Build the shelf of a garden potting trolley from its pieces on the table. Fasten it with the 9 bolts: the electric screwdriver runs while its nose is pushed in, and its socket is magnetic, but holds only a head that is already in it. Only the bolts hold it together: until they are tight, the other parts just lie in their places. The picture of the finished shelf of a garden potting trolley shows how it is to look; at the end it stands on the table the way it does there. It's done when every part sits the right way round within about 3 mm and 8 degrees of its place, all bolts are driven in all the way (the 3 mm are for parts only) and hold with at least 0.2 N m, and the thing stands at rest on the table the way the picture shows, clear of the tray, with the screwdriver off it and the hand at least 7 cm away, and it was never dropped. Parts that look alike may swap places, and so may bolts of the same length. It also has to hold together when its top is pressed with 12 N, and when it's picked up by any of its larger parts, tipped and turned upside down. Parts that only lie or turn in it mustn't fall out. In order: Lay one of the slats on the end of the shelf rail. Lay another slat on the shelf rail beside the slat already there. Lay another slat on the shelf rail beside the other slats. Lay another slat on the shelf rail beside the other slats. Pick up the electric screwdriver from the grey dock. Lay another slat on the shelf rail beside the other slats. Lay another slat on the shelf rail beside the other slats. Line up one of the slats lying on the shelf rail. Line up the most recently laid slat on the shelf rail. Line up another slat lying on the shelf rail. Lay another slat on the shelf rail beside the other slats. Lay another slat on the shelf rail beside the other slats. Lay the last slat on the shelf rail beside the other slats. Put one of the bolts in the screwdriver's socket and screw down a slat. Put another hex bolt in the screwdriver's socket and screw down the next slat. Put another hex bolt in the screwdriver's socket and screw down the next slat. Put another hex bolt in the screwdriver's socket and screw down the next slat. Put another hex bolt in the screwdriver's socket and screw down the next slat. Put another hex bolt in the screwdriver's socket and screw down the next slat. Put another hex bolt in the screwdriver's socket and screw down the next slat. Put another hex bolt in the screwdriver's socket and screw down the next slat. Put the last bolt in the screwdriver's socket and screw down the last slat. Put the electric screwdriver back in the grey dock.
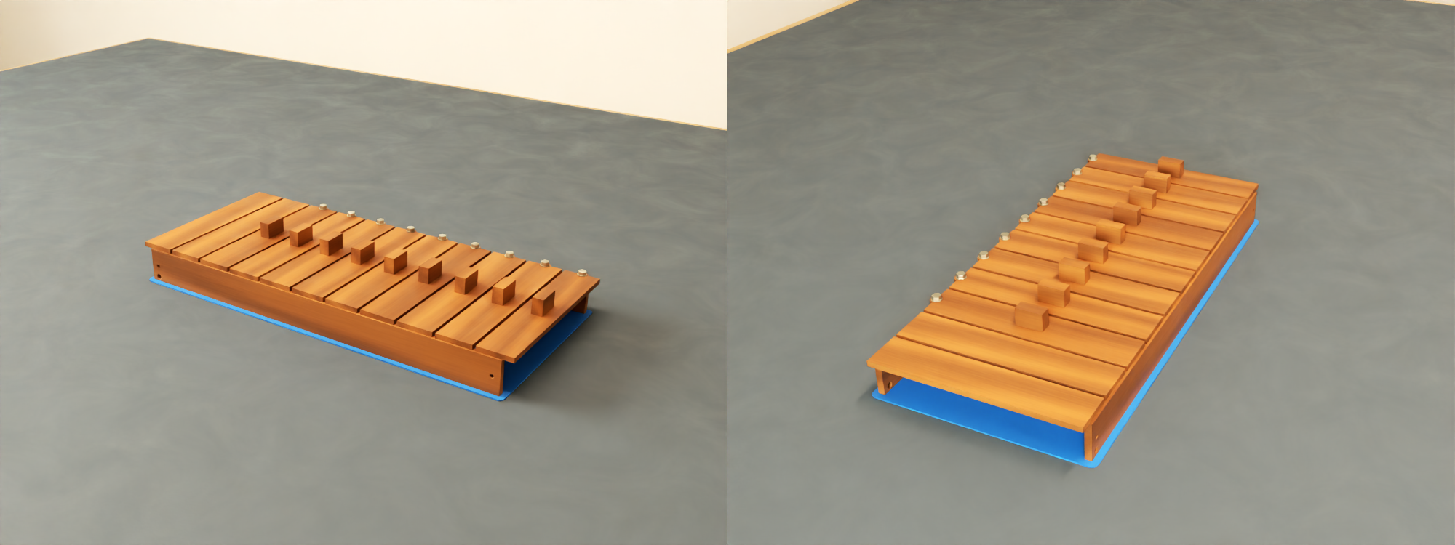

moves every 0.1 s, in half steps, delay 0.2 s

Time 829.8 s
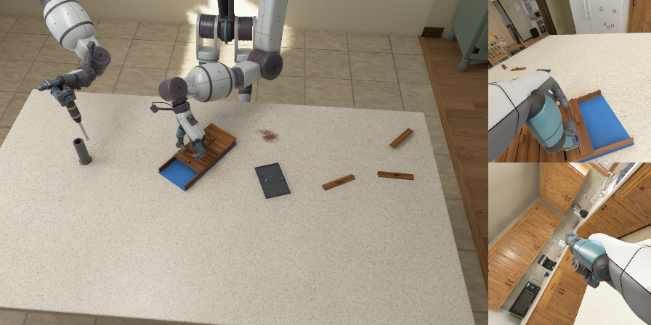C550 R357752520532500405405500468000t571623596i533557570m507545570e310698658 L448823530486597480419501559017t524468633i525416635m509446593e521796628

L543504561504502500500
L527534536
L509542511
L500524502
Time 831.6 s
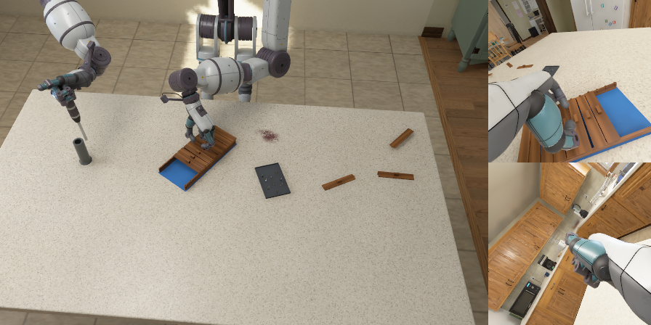C550 R357752520532500405405500468000t571623596i533557570m507545570e310698658 L456823542486597482420500560017t524468633i525416635m509446593e529799636

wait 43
L500502500
L500510498500502500500
L498520498500504500500
L498530496
L498534496500502500500e506502499
L496528496
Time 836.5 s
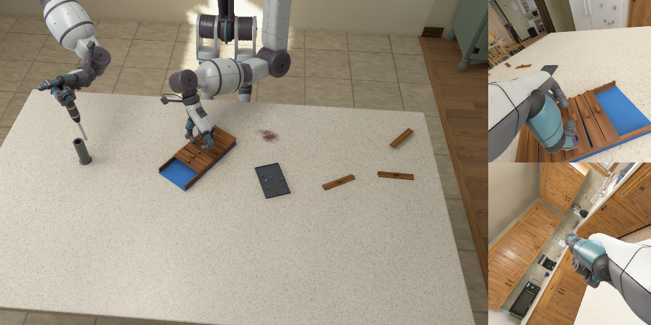C550 R357752520532500405405500468000t571623596i533557570m507545570e310698658 L455826541486597482421500561017t524468633i525416635m509446593e530799637

L498522496
L500510496
hold
hold
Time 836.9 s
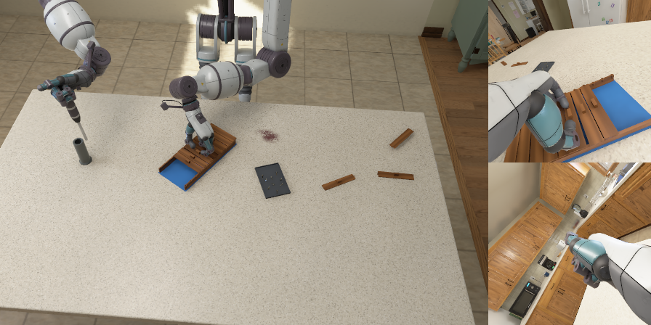C550 R357752520532500405405500468000t571623596i533557570m507545570e310698658 L454832540486597483421500562017t524468633i525416635m509446593e530800637

Lt500499500i500502500
Lt500496500i501505500
Li501505500
Lt500496500i501505500
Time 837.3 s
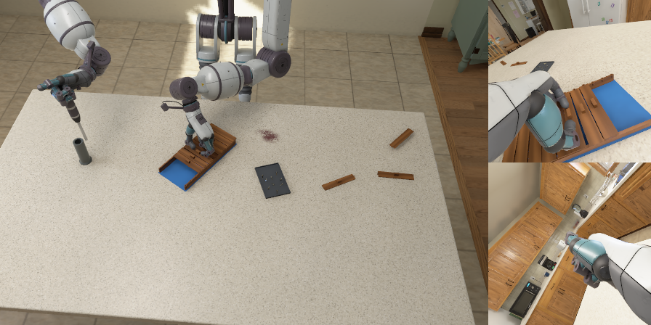C550 R357751520532500405405500468000t571623596i533557570m507545570e310698658 L455832540486597483421500562016t524468633i525416635m509446593e530800637

Li501505500
Li500505500
Lt499498500i500505500
Lt499497500i500505500
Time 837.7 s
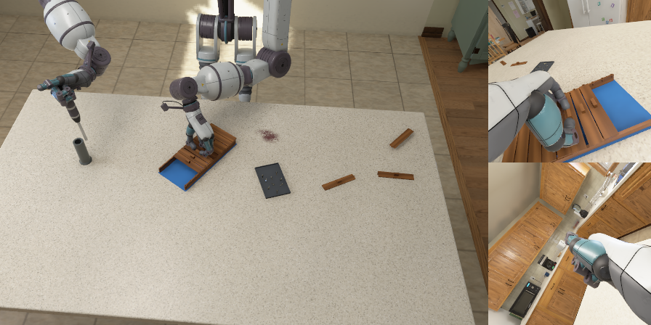C550 R357752520532500405405500468000t571623596i533557570m507545570e310698658 L455832540486597483421500562009t525463633i527423635m509446593e530800637

Lt500499500i500501500
Lt500499499i500502499
Lt501497498i501503498m500500497
Lt501495498i501505497m500501496
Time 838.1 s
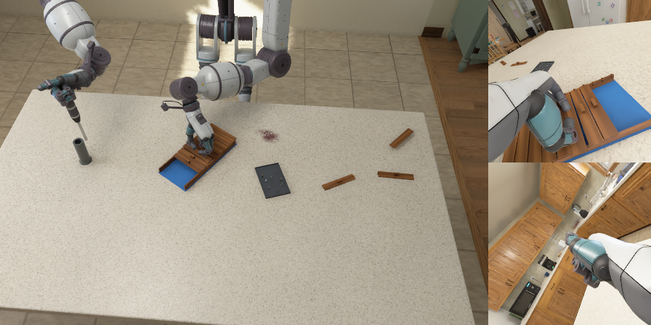C550 R357752520532500405405500468000t571623596i533557570m507545570e310698658 L455832540486597483421500562006t524462634i527426636m509446593e530800637

hold
Lt501494498i501506498m500500496
Lm500500496
L500496500498500500500m500500496
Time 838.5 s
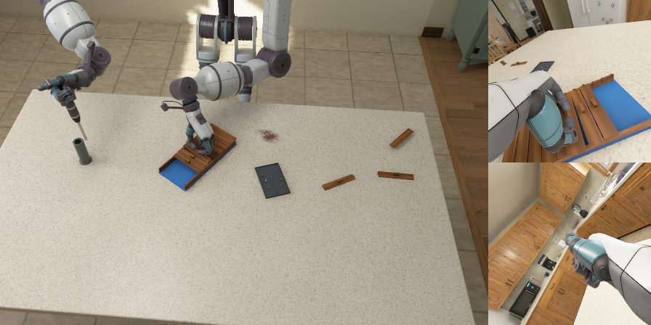C550 R357752520532500405405500468000t571623596i533557570m507545570e310698658 L455832540486597483421500562004t524461633i527427635m509446589e530800637

L500492500498498498500m500500496
L500492500498494496500m500500496
L498492498496492496500m500500496
Lm500500497
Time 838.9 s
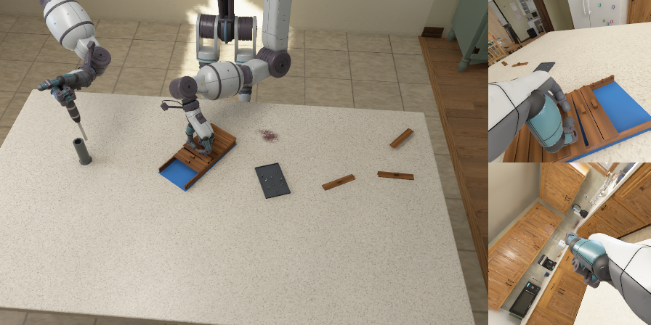C550 R357751520532500405405500468000t571623596i533557570m507545570e310698658 L455831540487597481421501561004t524461633i527428635m509446583e530800637

Lm500499498
L500500500500498500500m500498498
hold
hold
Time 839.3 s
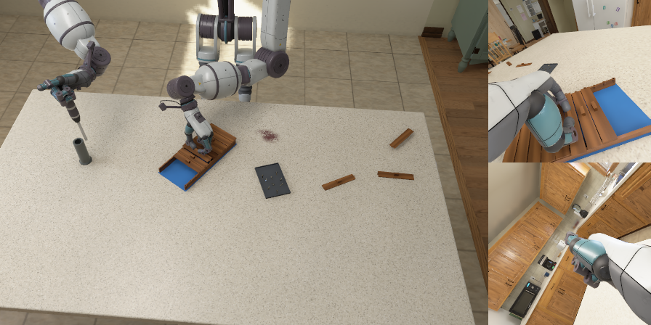C550 R356752520532500405405500468000t571623596i533557570m507545570e310698658 L455831540489597479419503558004t524461633i527428635m509445580e528800637

hold
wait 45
Lt502495498
hold
hold
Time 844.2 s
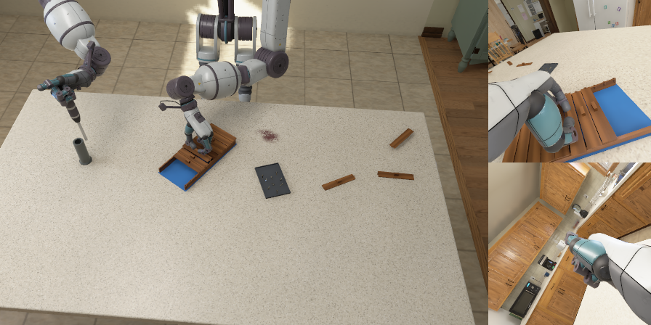C550 R357752520532500405405500468000t571623596i533557570m507545570e310698658 L454831540489597479418503558005t524461633i527428635m509444579e528800637

hold
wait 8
Lt500495498i501506497
hold
hold
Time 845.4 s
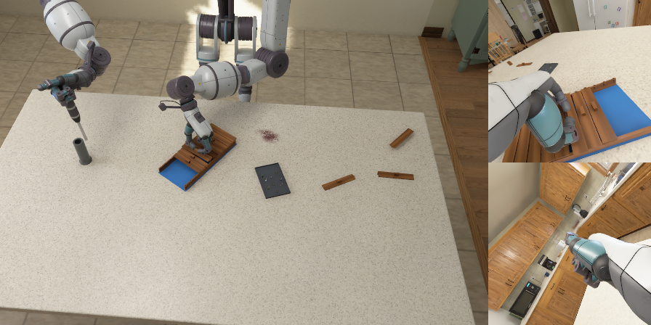C550 R357752520532500405405500468000t571623596i533557570m507545570e310698658 L454831540489597479418503558005t525461633i527428635m509444579e528800637

hold
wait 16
L502500500502500500500
L504502498
L504504496502498500500
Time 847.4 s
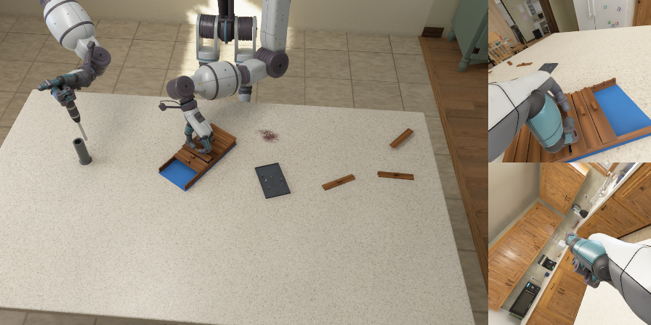C550 R357752520532500405405500468000t571623596i533557570m507545570e310698658 L454831540489597479418503558005t525461633i527428635m509444579e528800637

L502508498502498500500
L500506500
L502506502
L502506502
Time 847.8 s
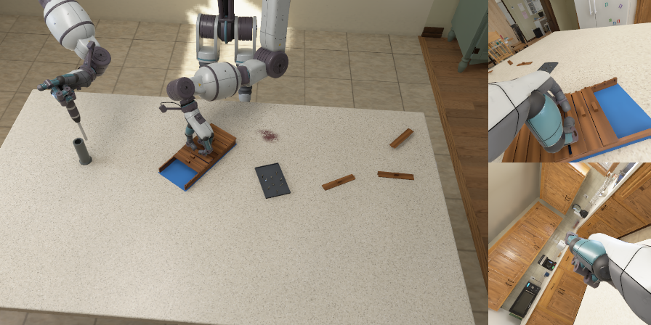C550 R357752520532500405405500468000t571623596i533557570m507545570e310698658 L455832539489598481418502557005t525461633i527428635m509444579e527799636

Lt501495499
L500502500
hold
hold
